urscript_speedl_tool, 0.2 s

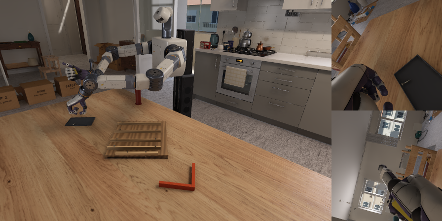R -572 282 1153, 6 -43 -90, -99 12 -13, 0, tips 67 94 80, 21 40 81, 5 40 80, -11 38 78, -29 45 75. L -472 486 947, 0 100 0, 100 0 -1, 4, tips 18 -33 106, 18 -61 108, 6 -44 74, -10 -40 66, -21 -39 59. Base. Camera 564, 1 43 90, 100 -1 0

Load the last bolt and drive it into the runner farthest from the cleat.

speedl(in_tool([0.000, 0.000, 0.000, 0.00, 0.00, 0.00]), a=5) # right
rq_move(255) # right
set_thumb([0.000, 0.000, 0.000]) # right
set_index([0.000, 0.000, 0.000]) # right
set_middle([0.000, 0.000, 0.000]) # right
set_ring([0.000, 0.000, 0.000]) # right
set_little([0.000, 0.000, 0.000]) # right
speedl(in_tool([0.000, 0.000, 0.000, 0.00, 0.00, 0.00]), a=5) # left
rq_move(245) # left
set_thumb([0.000, 0.000, 0.000]) # left
set_index([0.000, 0.000, 0.000]) # left
set_middle([0.000, 0.000, 0.000]) # left
set_ring([0.000, 0.000, 0.000]) # left
set_little([0.000, 0.000, 0.000]) # left
set_base([0.000, 0.000, 0.00])
